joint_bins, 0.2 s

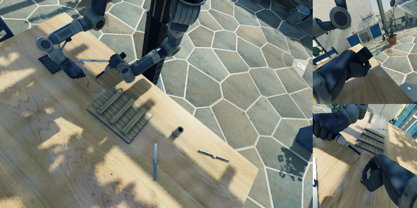R joints 17 26 -18 62 46 -100 -82, 421 -140 50, -27 2 -96, 3 100 1, 0, tips 18 39 106, 19 52 108, 7 45 64, -10 43 57, -22 42 52. L joints 37 -14 -48 82 53 -90 -92, 191 -74 37, -34 -39 -86, 10 89 -44, 0, tips 36 -63 103, 20 -36 70, 6 -34 70, -9 -30 66, -22 -29 64. Torso joints 659. Base. Camera 665 458 907, -42 -15 -89, -63 76 17

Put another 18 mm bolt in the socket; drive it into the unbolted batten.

113 119 127 128 131 146 145 1 128 128 128 128 128 128 128 128 128 128 128 128 128 128 127 128 134 122 107 134 142 117 0 128 128 128 128 128 128 128 128 128 128 128 128 128 128 128 128 128 128 128
